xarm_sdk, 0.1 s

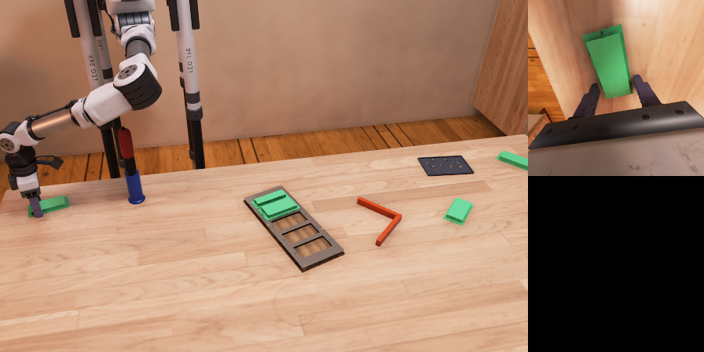R 536 -322 17, 0 0 -100, 97 23 0, 61. Base. Camera 1696 79 894, -79 17 -59, 21 98 0
arm.set_servo_cartesian([535.8, -321.6, 17.1, 179.9, 0.3, 103.5])
arm.set_gripper_position(470)
base.move(0.0, 0.0, 0.0)

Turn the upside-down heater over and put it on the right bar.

arm.set_servo_cartesian([531.7, -302.4, 17.1, 179.9, 0.1, 103.6])
base.move(0.0, -0.1, 0.0)
